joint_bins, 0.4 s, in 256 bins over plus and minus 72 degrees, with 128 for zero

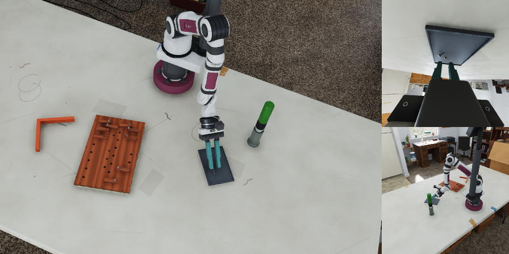R joints -45 46 133 22 -54 -166, 333 300 32, 58 44 -68, -61 79 0, 16. Camera 1062 356 1255, -56 -13 -82, -37 92 11

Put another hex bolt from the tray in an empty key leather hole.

128 132 126 130 126 129 32
